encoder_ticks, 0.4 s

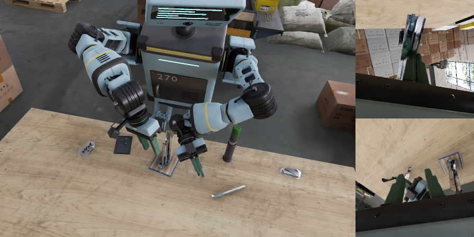R joints 140 11 -117 70 137 -69 -106, 564 -8 352, 0 32 -95, -47 -84 -28, 40. L joints 122 15 -126 115 40 -108 -63, 529 169 219, 76 52 -37, -40 84 36, 0. Torso joints 450. Base. Camera 1119 129 1007, -73 -8 -67, -18 98 8
3641,2178,719,2845,3602,1268,844,40,3440,2218,617,3355,2501,822,1336,0,450,0,0,2048

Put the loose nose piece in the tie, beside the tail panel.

3587,2060,749,2586,3654,1076,834,54,3478,2152,585,3360,2375,862,1330,0,448,0,0,2048
